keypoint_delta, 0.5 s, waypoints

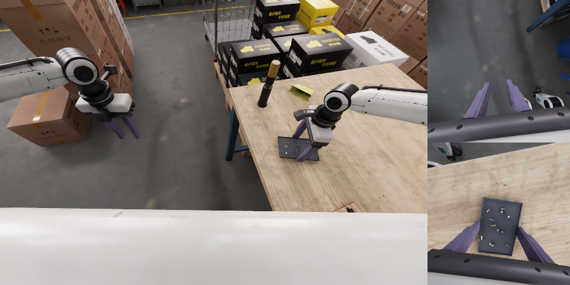R 332 573 326, 0 100 0, 10 1 99, 96. L -294 484 326, 0 100 0, 100 0 0, 44. Base. Camera 592, 0 86 52, 100 0 0

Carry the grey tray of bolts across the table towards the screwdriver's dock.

R500502500500501511498500491 L500500500 B500500500
